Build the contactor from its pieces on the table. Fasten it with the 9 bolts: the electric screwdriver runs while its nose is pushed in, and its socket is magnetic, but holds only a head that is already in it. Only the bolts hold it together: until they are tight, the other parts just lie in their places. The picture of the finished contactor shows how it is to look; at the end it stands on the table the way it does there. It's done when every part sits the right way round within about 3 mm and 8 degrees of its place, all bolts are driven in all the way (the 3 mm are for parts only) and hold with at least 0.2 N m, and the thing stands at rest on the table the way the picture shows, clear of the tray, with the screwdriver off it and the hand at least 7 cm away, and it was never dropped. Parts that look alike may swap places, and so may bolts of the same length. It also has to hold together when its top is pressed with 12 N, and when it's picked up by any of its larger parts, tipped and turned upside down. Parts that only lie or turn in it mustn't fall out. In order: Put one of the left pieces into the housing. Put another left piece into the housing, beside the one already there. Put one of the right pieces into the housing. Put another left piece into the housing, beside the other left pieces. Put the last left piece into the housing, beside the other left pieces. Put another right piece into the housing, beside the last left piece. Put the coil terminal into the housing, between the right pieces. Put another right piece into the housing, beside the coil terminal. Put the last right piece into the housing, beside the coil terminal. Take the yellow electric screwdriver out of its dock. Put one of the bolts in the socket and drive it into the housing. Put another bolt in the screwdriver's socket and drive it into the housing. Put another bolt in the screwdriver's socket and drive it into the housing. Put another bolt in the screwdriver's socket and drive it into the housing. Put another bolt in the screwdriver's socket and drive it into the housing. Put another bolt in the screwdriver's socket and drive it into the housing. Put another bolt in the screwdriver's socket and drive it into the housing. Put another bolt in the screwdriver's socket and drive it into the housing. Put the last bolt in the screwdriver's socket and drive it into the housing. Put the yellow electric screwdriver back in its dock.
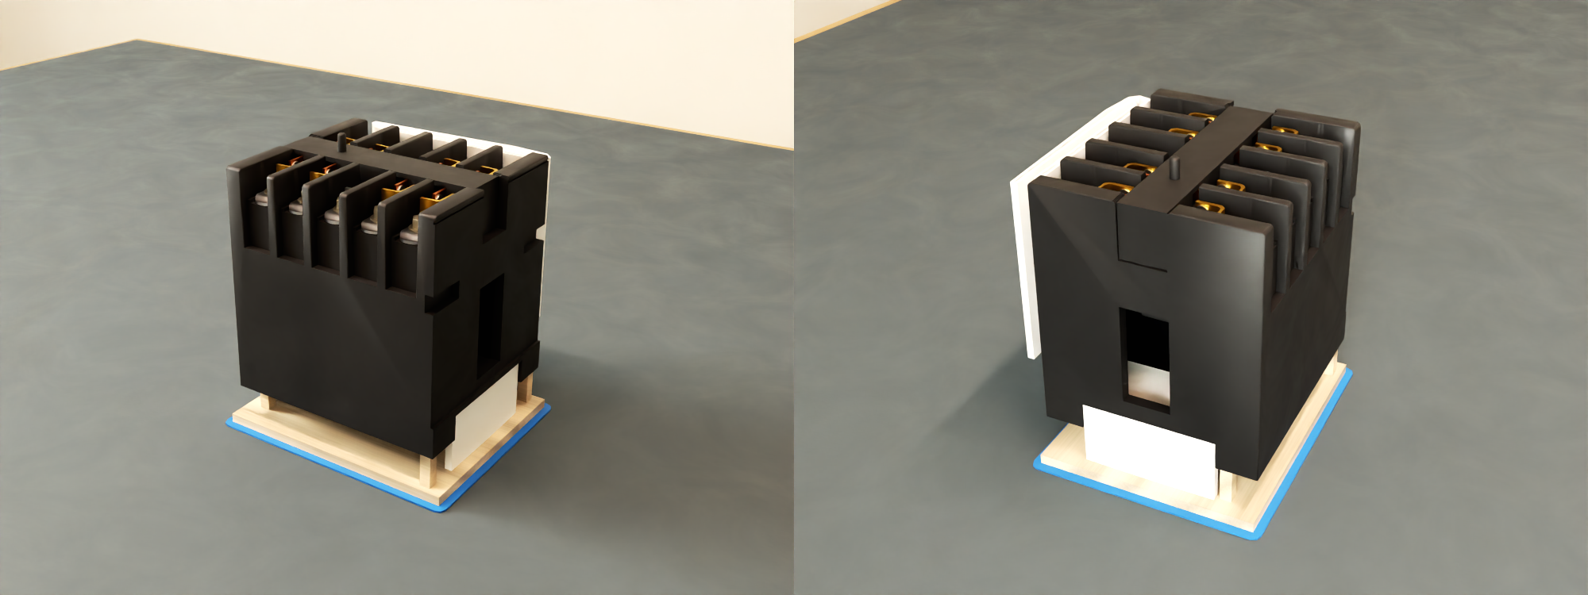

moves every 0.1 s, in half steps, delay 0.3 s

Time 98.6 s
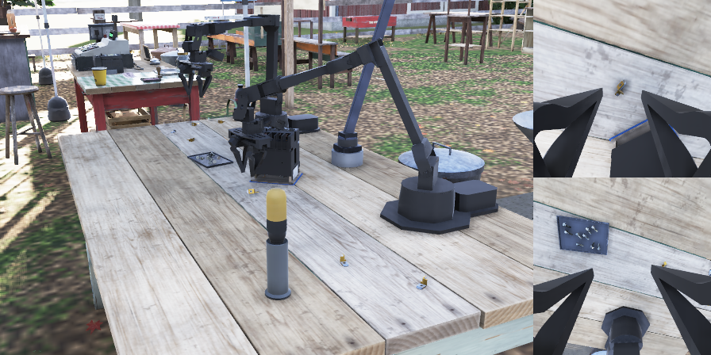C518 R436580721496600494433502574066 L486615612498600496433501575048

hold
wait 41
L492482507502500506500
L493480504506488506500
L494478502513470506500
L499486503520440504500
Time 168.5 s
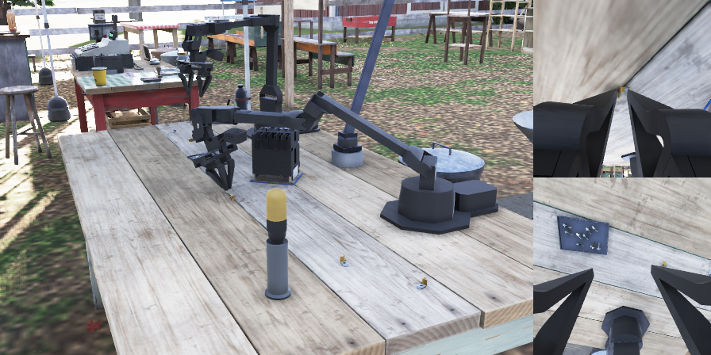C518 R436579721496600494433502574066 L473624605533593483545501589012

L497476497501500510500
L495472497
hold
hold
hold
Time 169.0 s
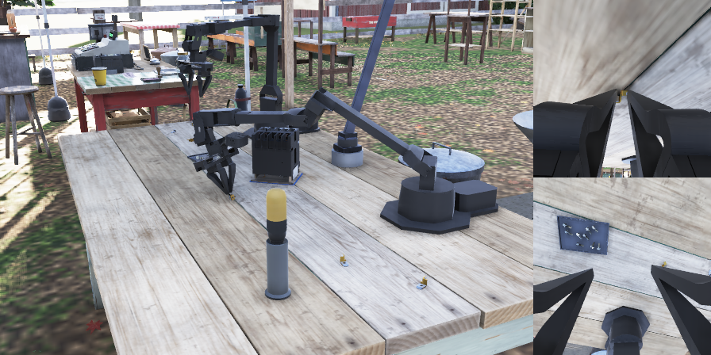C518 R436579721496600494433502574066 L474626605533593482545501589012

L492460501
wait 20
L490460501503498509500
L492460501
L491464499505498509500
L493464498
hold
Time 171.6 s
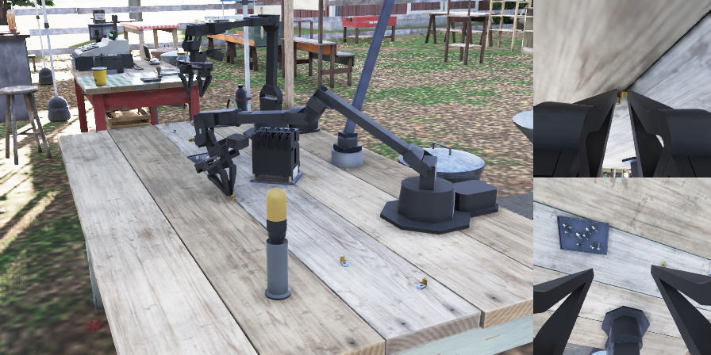C518 R436579721496600494433502574066 L474627604533593482545501589012

hold
L491462499503498508500
hold
hold
hold
hold
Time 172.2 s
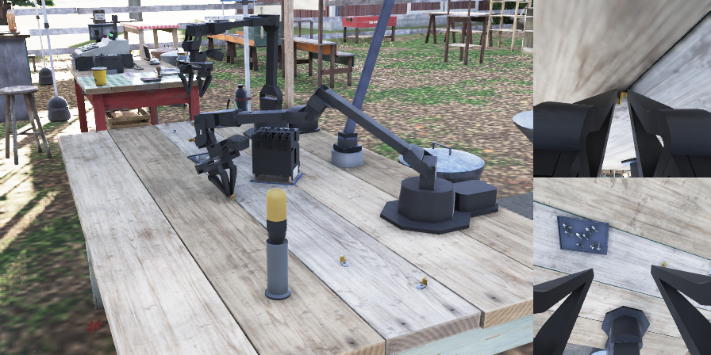C518 R436579721496600494433502574066 L475627604533593483545501589012

L489462499
hold
hold
L489462499
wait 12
L489462499503498509489
L490462501
hold
hold
hold
hold
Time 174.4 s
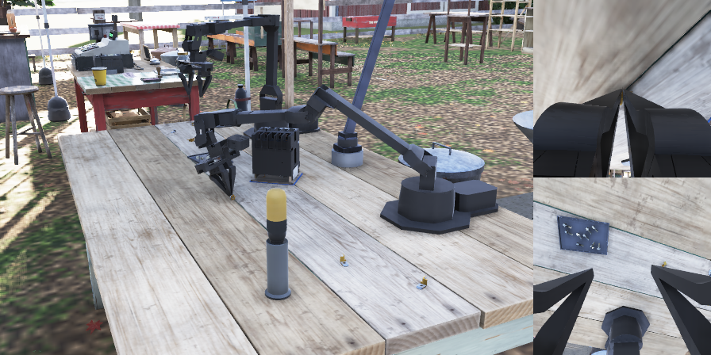C518 R436579721496600494433502574066 L475627604533593483545501589001

hold
hold
hold
hold
hold
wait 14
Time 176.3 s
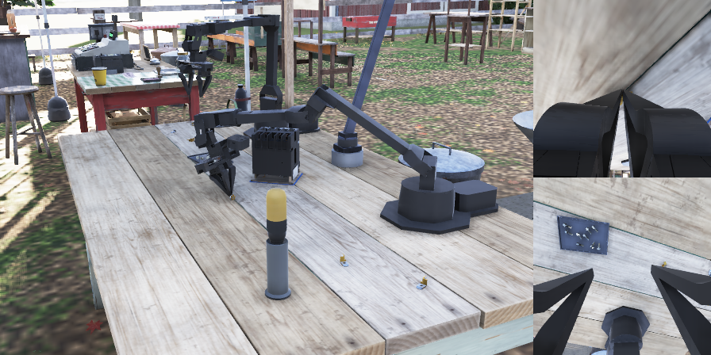C518 R436579721496600494433502574066 L475627604533593483545501589001

hold
hold
hold
hold
hold
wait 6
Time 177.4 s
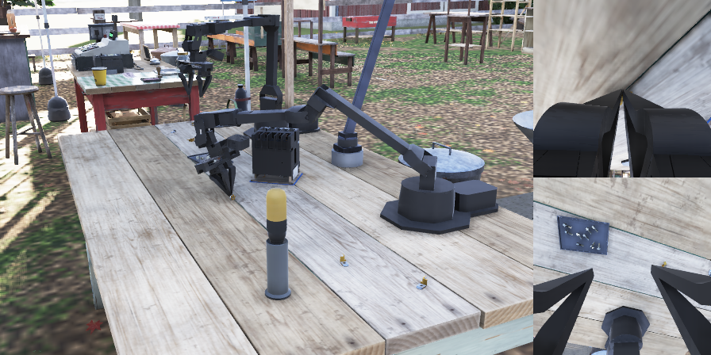C518 R436579721496600494433502574066 L475627604533593483545501589001

hold
hold
hold
hold
hold
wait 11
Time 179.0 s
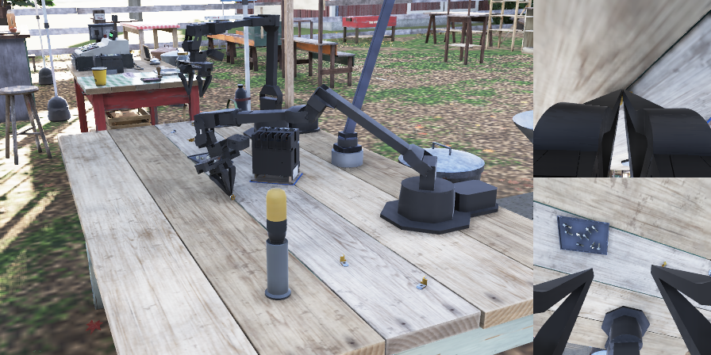C518 R436579721496600494433502574066 L475627604533593483545501589001

hold
hold
hold
hold
hold
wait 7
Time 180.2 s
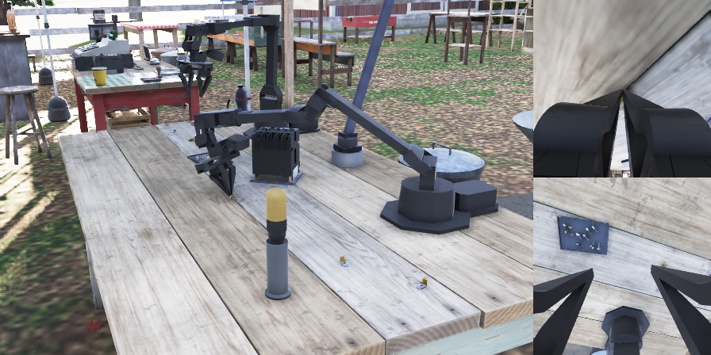C518 R436579721496600494433502574066 L475627604533593483545501589001

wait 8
L490456501
L488444502504500511500
L488430502510504511500
L487416500520512510500
L491412497539524508500
L495416491558538508500
L498428488577550514500
L501442489589556521500
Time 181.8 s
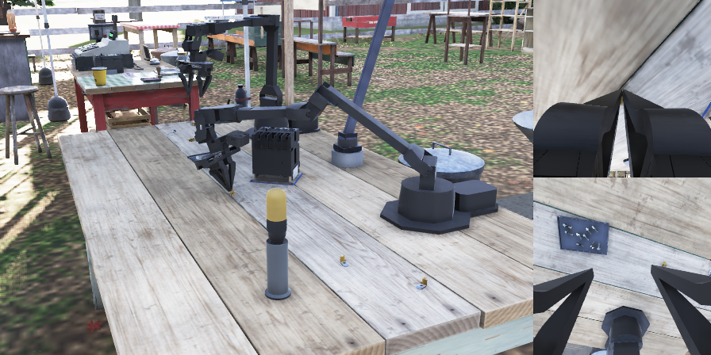C518 R436579721496600494433502574066 L475622605532594488550494586001

L501454489595554531500
L502460489596550541500
L499464485594540553500
L496466476589528563500
L491472467577514571500
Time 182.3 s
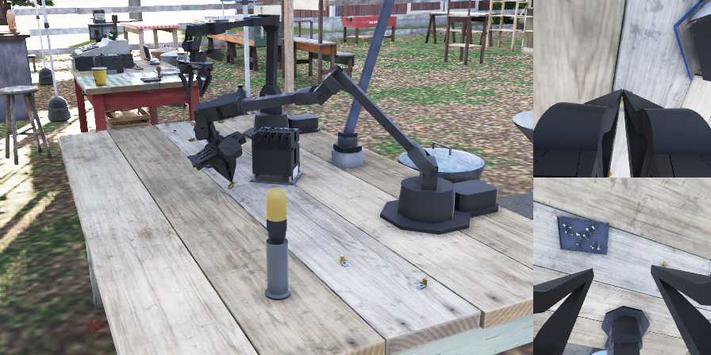C518 R436579721496600494433502574066 L476618603526591531580461546001

L488480458563500574500
L487488456548490566500
L488490460532486550500
L492488471518488536500
hold
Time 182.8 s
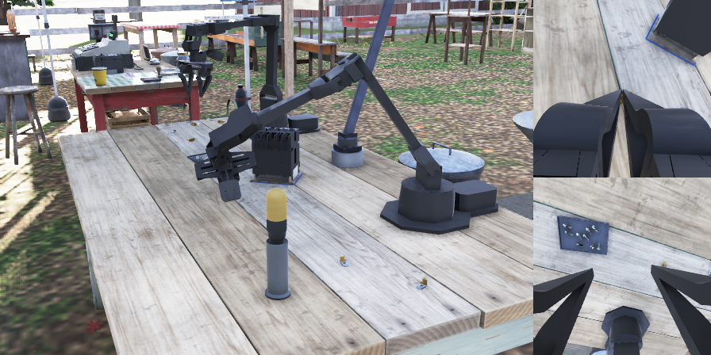C518 R436579721496600494433502574066 L476619596499571571597484518001

L492472494
hold
hold
L491468499501498508500
hold
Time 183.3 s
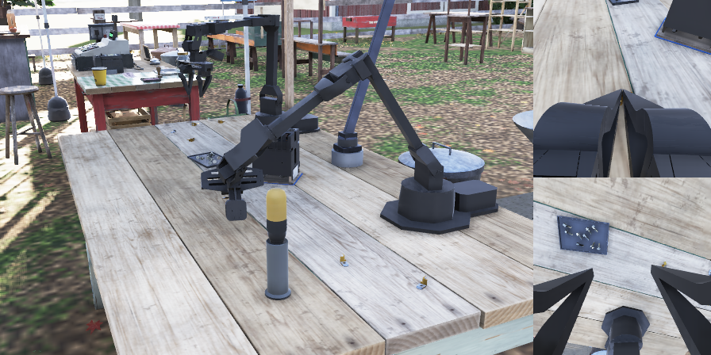C518 R436579721496600494433502574066 L476622593487564576597494522001

hold
hold
L493468498
hold
hold
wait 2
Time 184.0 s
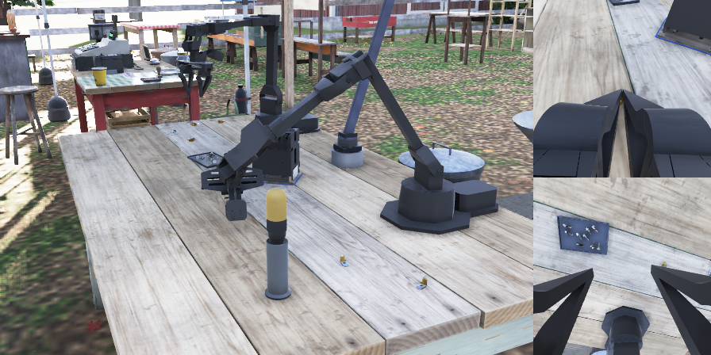C518 R436579721496600494433502574066 L476622593487564576597494522001

hold
hold
hold
hold
hold
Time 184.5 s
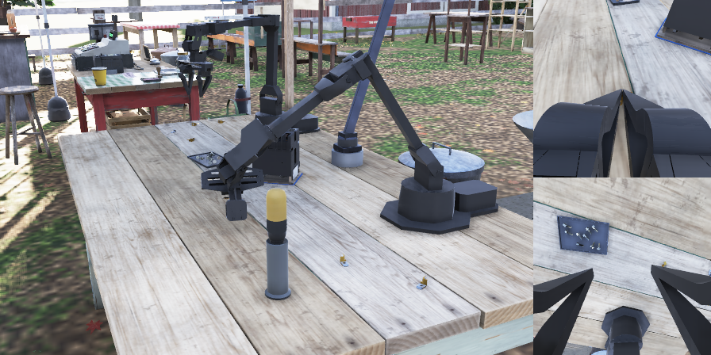C518 R436579721496600494433502574066 L476622593487564576597494522001

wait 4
L493480498500500506500
L494494500501500504500
L494504500
L494512500
L496512499
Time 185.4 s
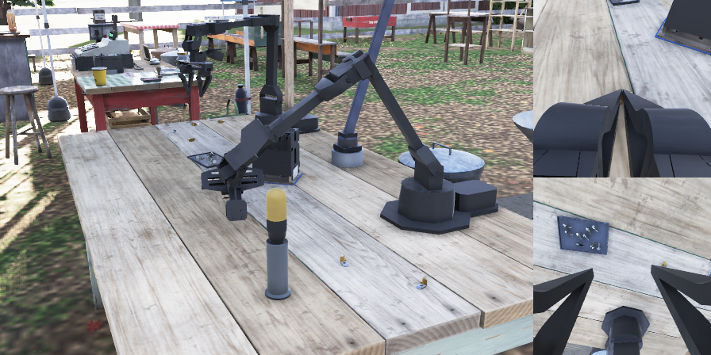C518 R436579721496600494433502574066 L476622593487564576597494522001

L496504499501498502514
L496498499501498502510
hold
hold
hold
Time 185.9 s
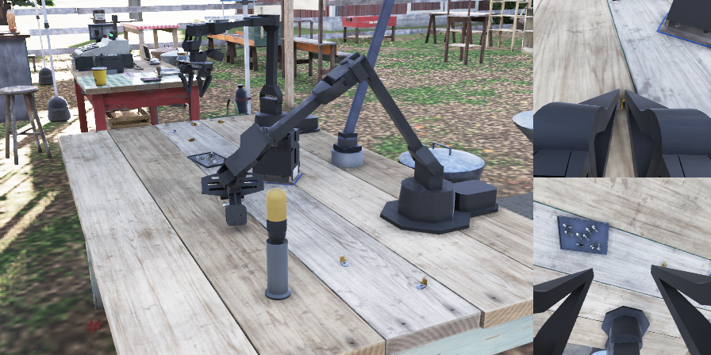C518 R436579721496600494433502574066 L476625593487564576597494522011

hold
hold
L496490501503500501505
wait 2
L496488499501498504497
hold
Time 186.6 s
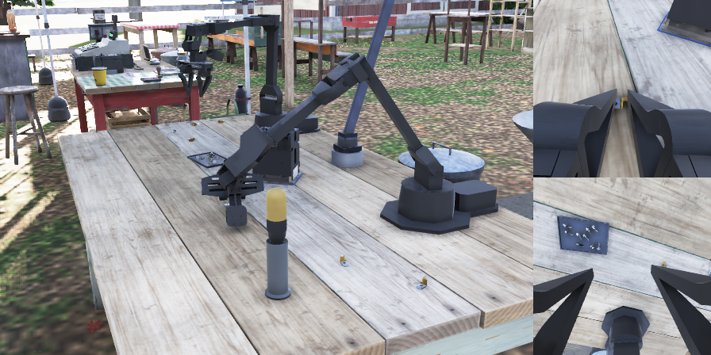C518 R436579721496600494433502574066 L476626593487564576597494522016

hold
hold
hold
hold
hold
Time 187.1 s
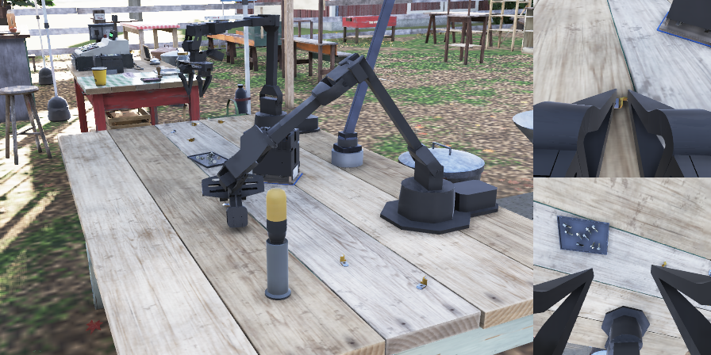C518 R436579721496600494433502574066 L476626593487564576597493522013

hold
hold
hold
hold
hold
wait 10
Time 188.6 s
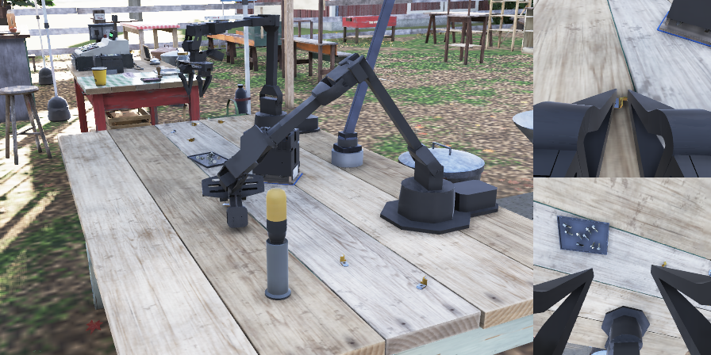C518 R436579721496600494433502574066 L477626593487564576597493522013

hold
hold
hold
hold
hold
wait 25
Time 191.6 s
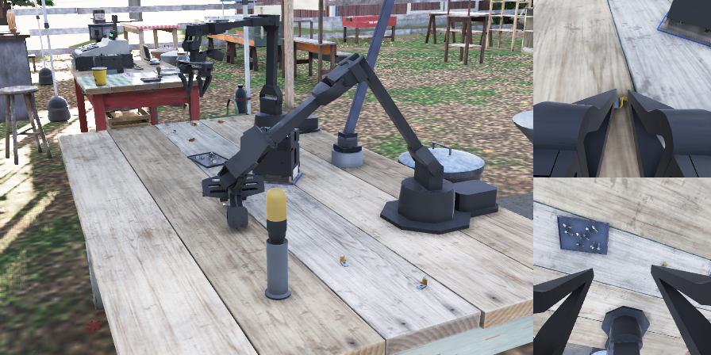C518 R436579721496600494433502574066 L477626593487564576597493522013

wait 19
L493480498
L492466494500500506500
L492450490499502509500
L498434488492508513500
L502422489480518523500
L509424495463536536500
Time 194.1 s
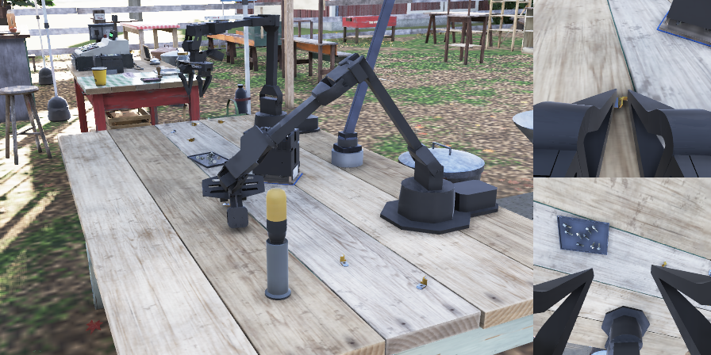C518 R436579721496600494433502574066 L477626593488564576597493522013

L516434503450554544500
L518448511438570553500
L516458511430580555503
L508466506426586557500
L503470501426588555496
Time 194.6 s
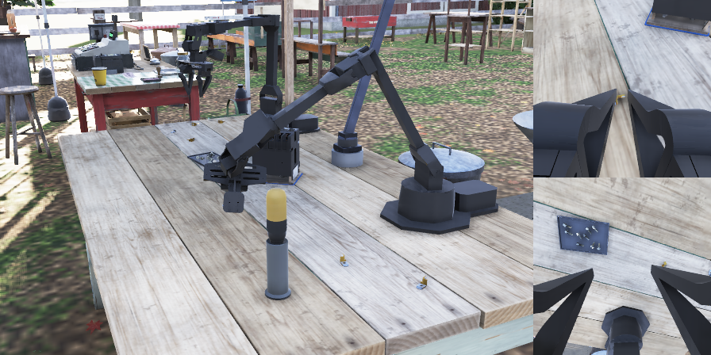C518 R436579721496600494433502574066 L480619591492576565600509502013

L493474498426592550500
L487478498427592548500
L483492499431592538500
L480504503437588532500
L480506504449572524500
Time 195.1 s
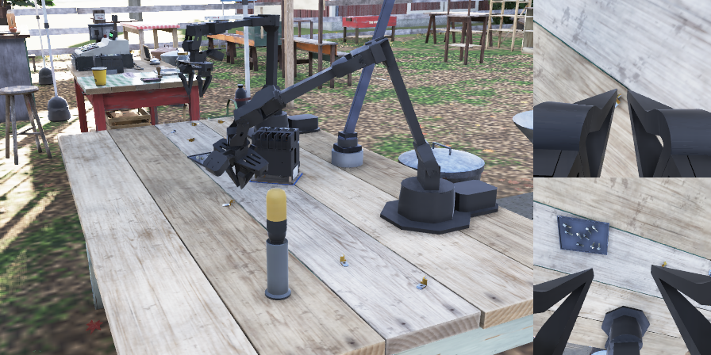C518 R436579721496600494433502574066 L482618592491596526575524438011

L483508506461554517500
hold
L494498502489516506500
L496494501
hold
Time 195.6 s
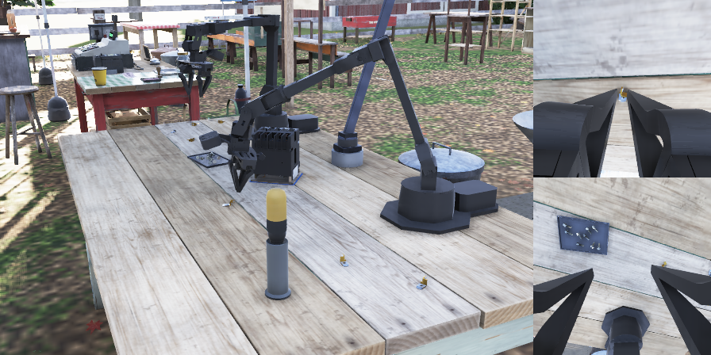C518 R436579721496600494433502574066 L479621592481598497531503405011

hold
L496492501499502503500
hold
hold
L497492503
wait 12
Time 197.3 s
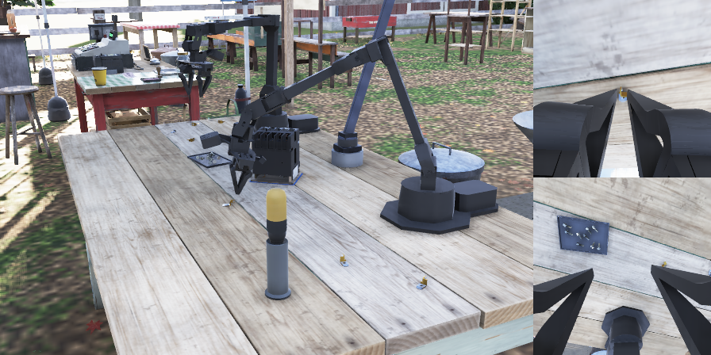C518 R436579721496600494433502574066 L479621592480598494527500404011

hold
L493490504501500504500
L488490502501496504500
L484494501502492506500
L482500502502490506500
L480504503502490506500
L478506503
L480504503
L480498503
L482492502
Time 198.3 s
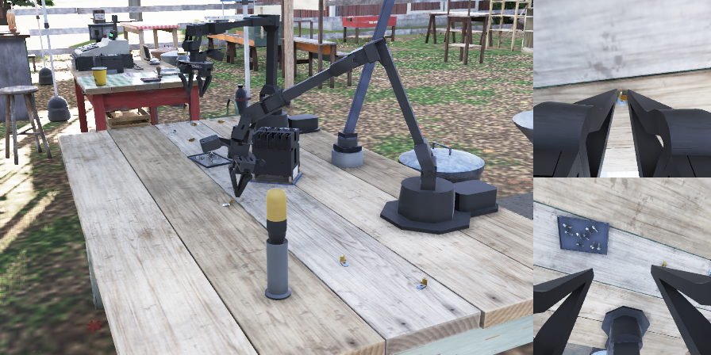C518 R436579721496600494433502574066 L479624592481598494532500405011

hold
hold
hold
hold
hold
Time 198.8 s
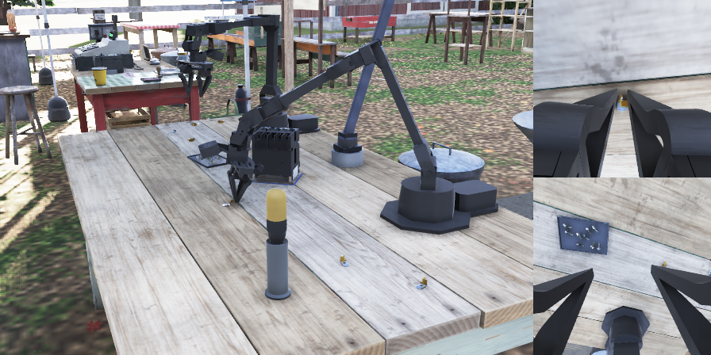C518 R436579721496600494433502574066 L478627592481598494532500405011

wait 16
L485480501
L486468503503500508500
L487456504503500509500
L485448505503502509500
L484446503
L482462502501502508500
L482478502501500508500
L481486500500498506500
L484492501
hold
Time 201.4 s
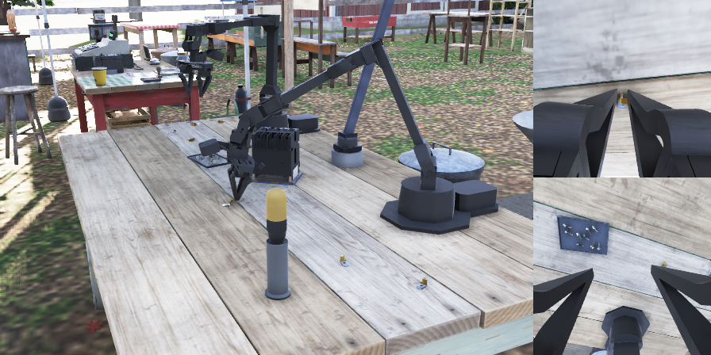C518 R436579721496600494433502574066 L478625592481598494532500405011

hold
hold
hold
hold
hold
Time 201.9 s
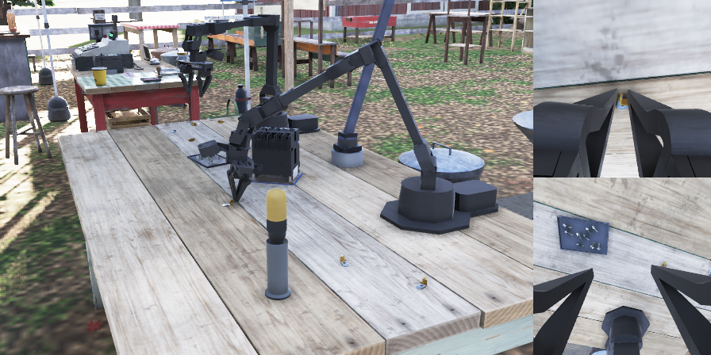C518 R436579721496600494433502574066 L478627592481598493532500405011

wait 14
L486482503502500506489
L486484503
L488484502
hold
hold
hold
L490484501499500504500
hold
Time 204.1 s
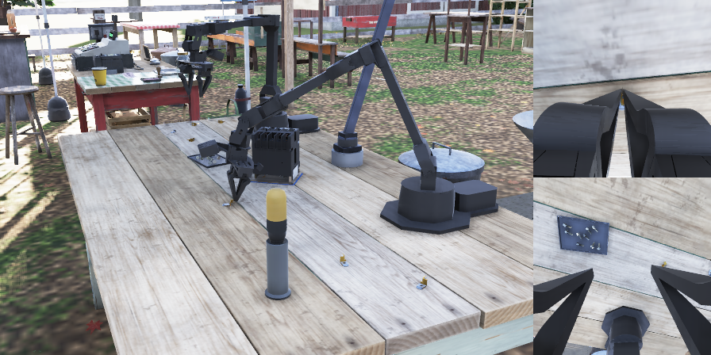C518 R436579721496600494433502574066 L478626592481598494532500405002

hold
hold
hold
hold
hold
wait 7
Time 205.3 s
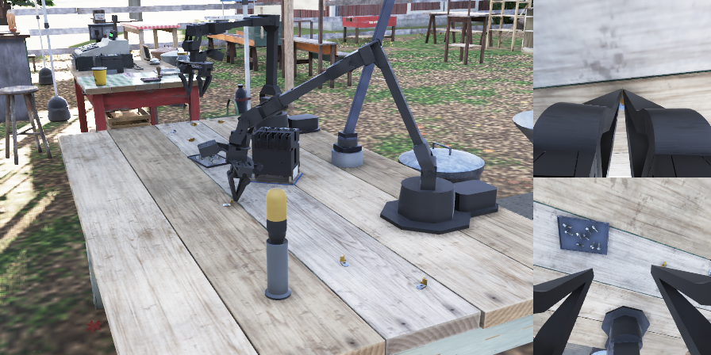C518 R436579721496600494433502574066 L478626592481598493532499405002

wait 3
L489476506502498506500
L485458507503498509500
L484436514506490513500
L484410522511476515500
L485384537517456520500
L489368554524430521500
L495364567530410521500
L504366575535398522500
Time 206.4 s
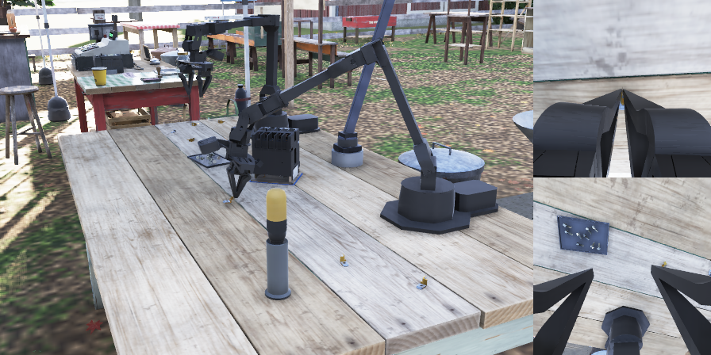C518 R436579721496600494433502574066 L478621593480598494543503410002

L511374576538392519500
L517386575539390516500
L520398573538390513500
L522404573537390511500
L526408571537390509500
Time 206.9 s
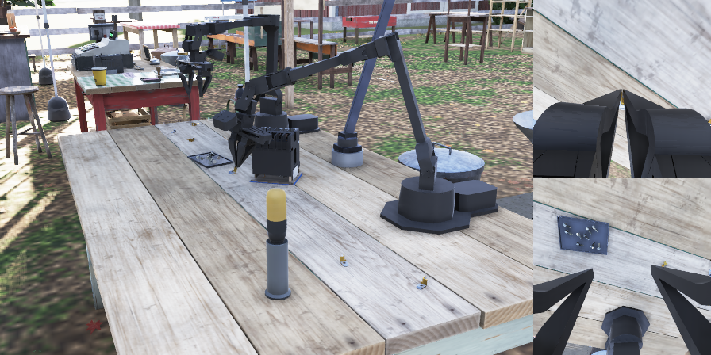C518 R436579721496600494433502574066 L480604605476597497590522463002

L530408570536390507500
L533406567536390507500
L535408566538388506500
L539410565538388506500
L542414562535388505500
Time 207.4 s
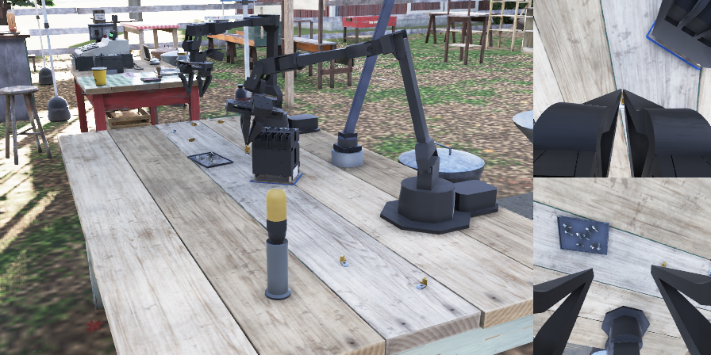C518 R436579721496600494433502574066 L487594618477597498587522544002

L543416559535388503500
L545420559532390502500
L545432559530388501500
L545452559525388498500
L545468559521388495500
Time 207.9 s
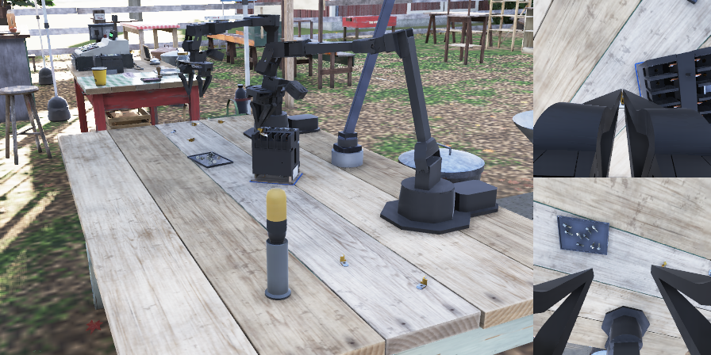C518 R436579721496600494433502574066 L495585629479598500527506596002

L544480557516388492500
L546488554515386493500
L549488551511386494500
L551492550509388497500
L550496549505392496500
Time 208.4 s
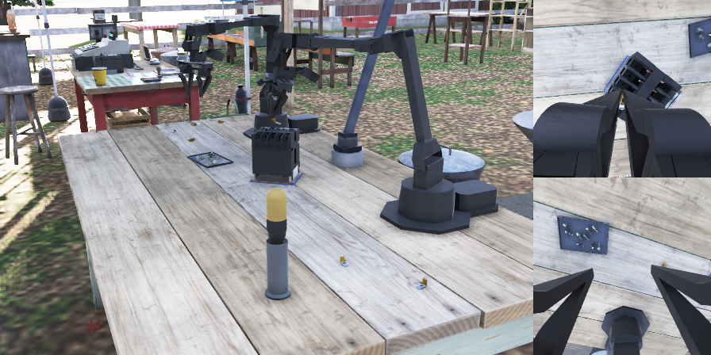C518 R436579721496600494433502574066 L504582639486599497448495585002

L544500544501404497500
L536502537499426498500
L523498526500450500500
L512492517
hold
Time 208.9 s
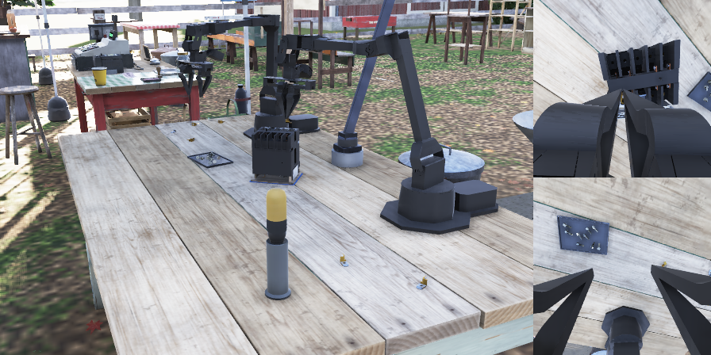C518 R436579721496600494433502574066 L514585647495599490404498528002

L499484509
hold
hold
hold
hold
hold
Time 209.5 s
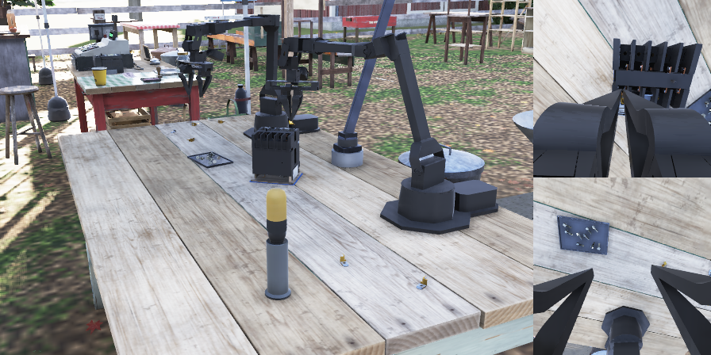C518 R436579721496600494433502574066 L515586648497599488402499517002

hold
hold
hold
hold
hold
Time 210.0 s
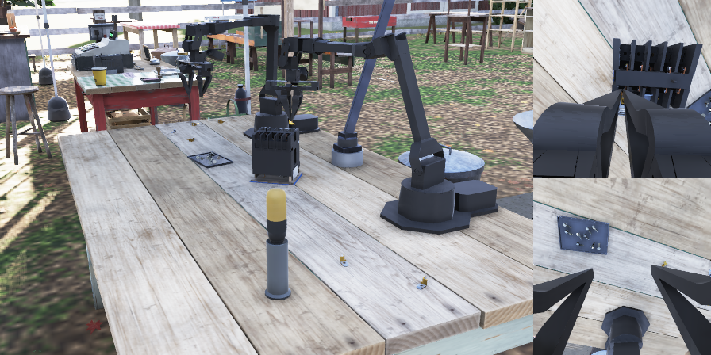C518 R436579721496600494433502574066 L515586648497599488402499517002

hold
hold
hold
hold
hold
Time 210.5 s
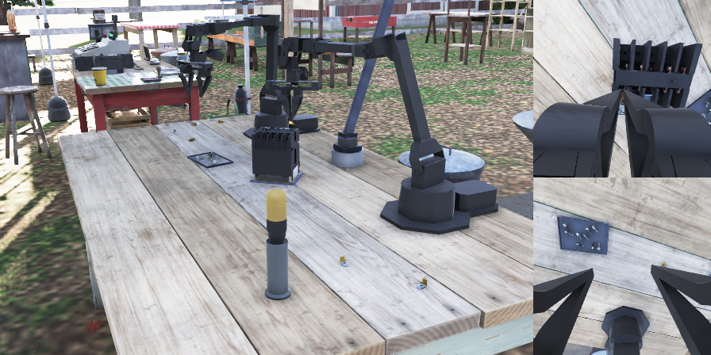C518 R436579721496600494433502574066 L515586648497599488402499517002

hold
hold
hold
hold
hold
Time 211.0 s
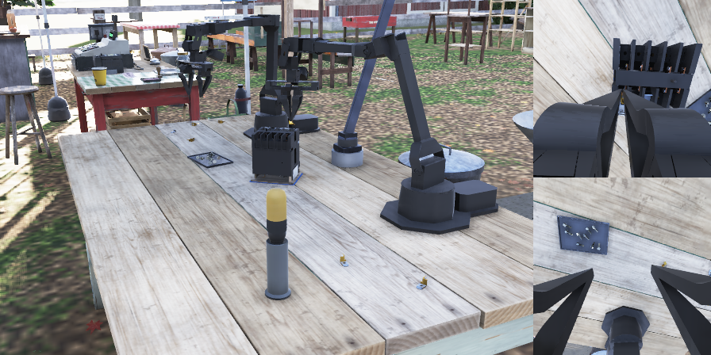C518 R436579721496600494433502574066 L515586648497599488402499517002

hold
hold
hold
hold
hold
